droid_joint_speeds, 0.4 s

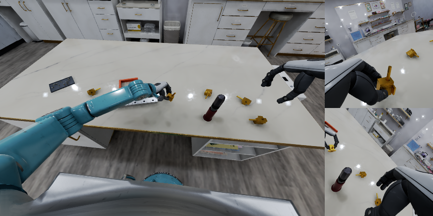R joints 48 76 -16 128 75 -84 32, 450 -339 272, 0 0 -100, 98 17 0, 59, tips 15 10 124, 21 84 125, 4 84 125. L joints 57 28 -65 96 30 -45 58, 572 14 65, 8 -43 -90, -95 24 -20, 15, tips 16 -33 124, 21 -63 125, 4 -62 125. Torso joints 255. Base. Camera 161 7 538, 57 6 -82, 10 -100 0

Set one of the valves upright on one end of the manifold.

[0.00, 0.00, 0.00, 0.00, 0.00, 0.00, 0.00, 0.38, 0.000, 0.000, 0.000, 0.000, 0.000, 0.000, 0.000, 0.000, 0.000, 0.18, 0.12, -0.20, 0.13, -0.04, -0.03, -0.44, 0.99, 0.000, 0.000, 0.000, 0.000, 0.000, 0.000, 0.000, 0.000, 0.000, 0.000, 0.000, 0.000, 0.000]
